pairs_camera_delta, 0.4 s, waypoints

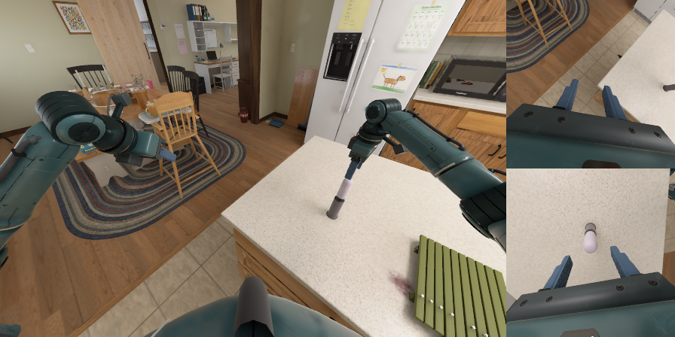R 351 6 589, 0 78 63, -72 44 -54, 71. L -246 -33 456, 11 20 97, 98 11 -13, 45. Base. Head 0 39. Camera 634, 0 -78 -63

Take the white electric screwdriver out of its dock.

R: position x=+1 y=+80 z=+66 grip=-9 | head pan=-0.1 tilt=+0.0
